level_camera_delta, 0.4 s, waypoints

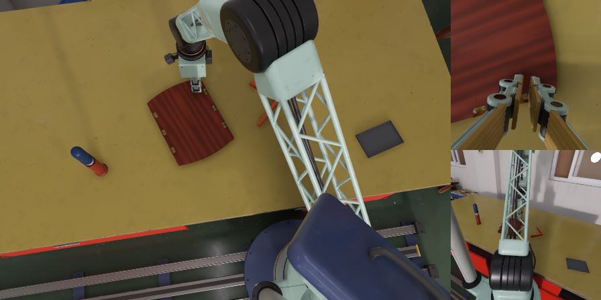R -113 1174 613, -2 100 0, -5 0 100, 11. Base. Camera 1235, -1 95 30, 100 1 0

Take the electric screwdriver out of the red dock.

R431461451481470521540
